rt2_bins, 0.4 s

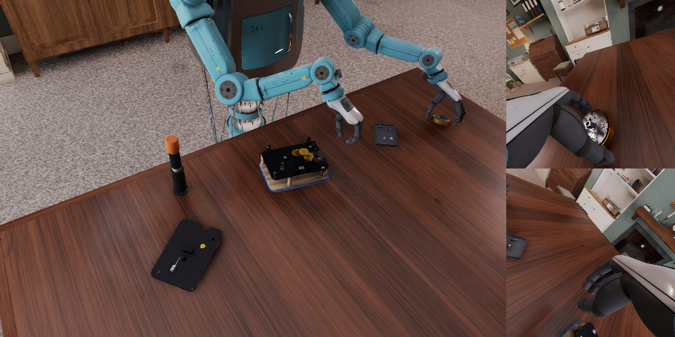R 554 16 892, 0 1 -100, 97 23 1, 18, tips 15 30 124, 23 63 125, 6 63 125. L 588 477 787, 20 -30 -93, -85 -52 -1, 84, tips 15 3 125, 22 -96 125, 4 -96 125. Base. Camera 1173 -728 1698, -58 38 -72, 54 84 0

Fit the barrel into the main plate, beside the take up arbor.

0 128 128 128 128 128 128 208 128 128 128 128 128 128 128 128 128 128 128 128 128 128 128 71 127 123 128 128 134 128 128 134 128 128 128 128
